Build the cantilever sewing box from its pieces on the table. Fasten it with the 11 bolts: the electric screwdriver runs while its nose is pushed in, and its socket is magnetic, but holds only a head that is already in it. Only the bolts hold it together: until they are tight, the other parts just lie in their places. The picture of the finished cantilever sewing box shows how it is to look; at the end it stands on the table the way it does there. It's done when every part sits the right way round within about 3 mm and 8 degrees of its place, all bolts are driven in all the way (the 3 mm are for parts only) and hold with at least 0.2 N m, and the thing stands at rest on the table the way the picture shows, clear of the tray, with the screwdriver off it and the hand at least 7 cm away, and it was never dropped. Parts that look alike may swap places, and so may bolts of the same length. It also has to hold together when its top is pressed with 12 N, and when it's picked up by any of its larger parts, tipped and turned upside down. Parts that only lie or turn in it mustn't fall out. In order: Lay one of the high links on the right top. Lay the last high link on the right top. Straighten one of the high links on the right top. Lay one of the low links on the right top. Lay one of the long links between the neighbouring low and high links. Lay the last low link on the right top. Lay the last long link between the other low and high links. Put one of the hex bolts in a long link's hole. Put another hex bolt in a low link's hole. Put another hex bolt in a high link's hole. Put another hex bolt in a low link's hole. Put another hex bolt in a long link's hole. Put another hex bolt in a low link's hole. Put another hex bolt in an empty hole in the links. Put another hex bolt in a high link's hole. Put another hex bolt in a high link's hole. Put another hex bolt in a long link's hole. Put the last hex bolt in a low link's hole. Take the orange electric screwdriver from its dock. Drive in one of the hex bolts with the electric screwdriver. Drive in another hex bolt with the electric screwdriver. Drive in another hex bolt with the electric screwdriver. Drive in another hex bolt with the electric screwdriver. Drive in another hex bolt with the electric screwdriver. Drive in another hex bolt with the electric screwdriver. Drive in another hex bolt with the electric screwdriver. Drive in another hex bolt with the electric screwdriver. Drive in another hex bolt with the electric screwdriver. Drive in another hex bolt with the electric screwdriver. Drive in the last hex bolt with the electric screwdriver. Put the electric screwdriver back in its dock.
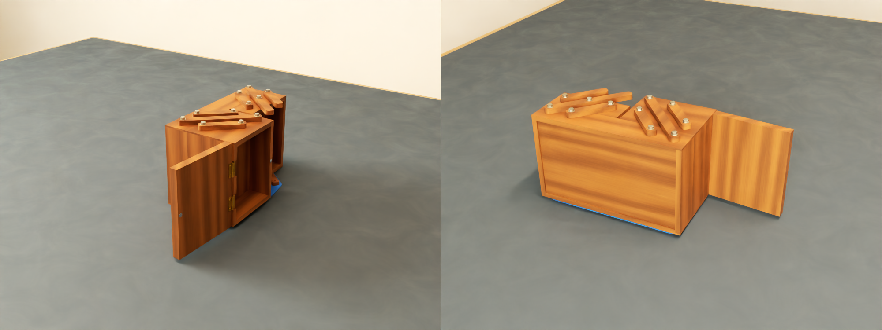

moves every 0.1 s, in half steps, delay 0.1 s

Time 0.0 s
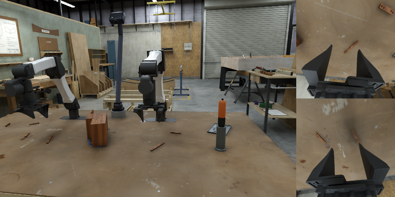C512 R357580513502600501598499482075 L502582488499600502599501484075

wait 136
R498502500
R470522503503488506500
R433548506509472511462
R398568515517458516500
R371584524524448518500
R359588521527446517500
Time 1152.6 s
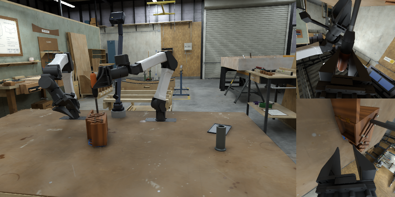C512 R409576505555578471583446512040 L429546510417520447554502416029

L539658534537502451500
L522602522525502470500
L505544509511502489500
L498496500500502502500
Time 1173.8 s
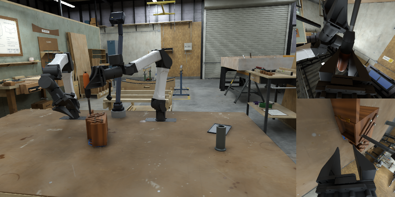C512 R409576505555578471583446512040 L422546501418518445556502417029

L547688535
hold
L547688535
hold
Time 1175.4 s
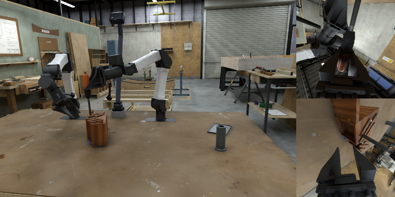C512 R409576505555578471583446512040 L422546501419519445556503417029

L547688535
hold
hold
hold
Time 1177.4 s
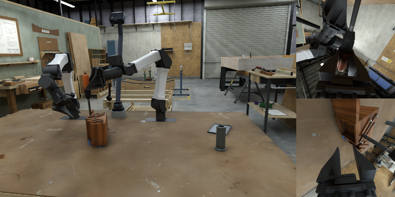C512 R409576505555578471583446512040 L422547501419519445557503418029

L502516504504502496500
L496474500495502508500
L492466499491502509500
L492468497
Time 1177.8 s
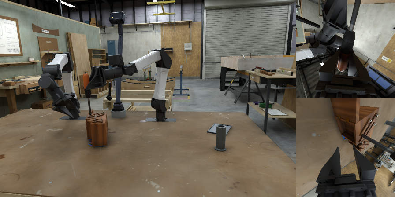C512 R409576505555578471583446512040 L422545501419517445557505418029

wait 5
L494462497491502509500
L498422502486500521500
L504384504481500530500
L508372505475500530500
L510368505473500530500
L507366507475500532500
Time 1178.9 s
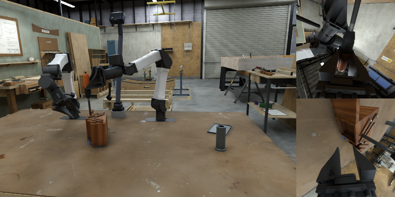C512 R409576505555578471583446512040 L422544501418516444557505418029

L507372507477500532500
L504400504482500524500
L498438498486500517500
L493458493489500511500
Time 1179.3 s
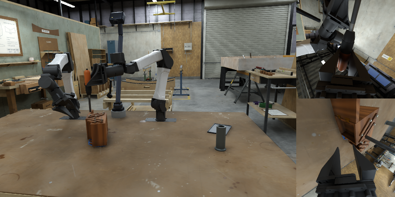C512 R409576505555578471583446512040 L423540502418513444557505418029

L493462493
L493462493
L493462493491500511500
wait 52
L495448493489500513500
L501424488486498517500
L500406480484496519500
L495402463480496518500
L491402449478494520500
L489412441
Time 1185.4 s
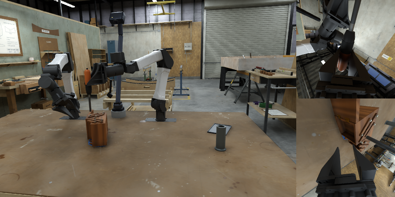C512 R409576505555578471583446512040 L423537499419511443558505419029

L491444447481494514500
L493478465485498509500
L494490479487500507500
L495484487487500509500
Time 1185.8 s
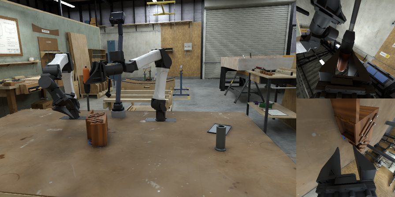C512 R409576505555578471583446512040 L423539494421512440561504421029

L495480489
L495478489
L493472489487502511500
L493466487
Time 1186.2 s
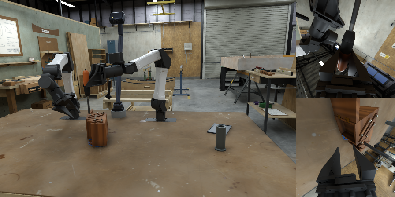C512 R409576505555578471583446512040 L424541494421514440561504421029

L493464487
hold
hold
hold
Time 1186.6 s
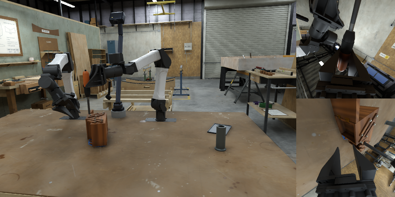C512 R409576505555578471583446512040 L424541494421513440561504421029

hold
hold
L493466489
hold
hold
hold
hold
L495464489487500511500
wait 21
L493464491
L491462493491502513500
L489464493495502514500
L487468493495500512500
L487474489495500510500
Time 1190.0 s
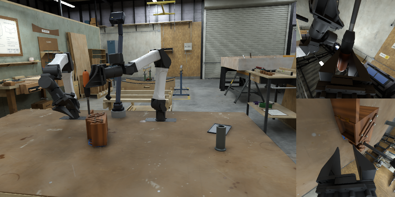C512 R409576505555578471583446512040 L423542494421514440561504421029

L491480487493498505500
L494482483492498503500
L496488484490496499500
L496492484492496499500
